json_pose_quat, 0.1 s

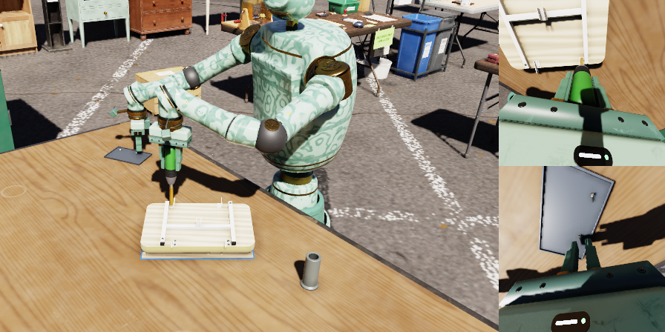R 521 -296 32, -1 -1 -100, -28 -96 1, 14. L 552 155 182, 0 0 -100, 76 -65 0, 33. Base. Camera 963 1350 849, -43 -77 -47, -89 46 6
{"right": {"position": [0.521, -0.296, 0.032], "rotation": [0.003, 0.990, -0.140, -0.002], "gripper": 0.014}, "left": {"position": [0.552, 0.155, 0.182], "rotation": [0.002, 0.907, 0.421, 0.001], "gripper": 0.033}, "base": [0.000, 0.000, 0.000]}

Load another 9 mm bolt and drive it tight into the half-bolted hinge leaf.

{"left": {"position": [0.552, 0.154, 0.182], "gripper": 0.023}}
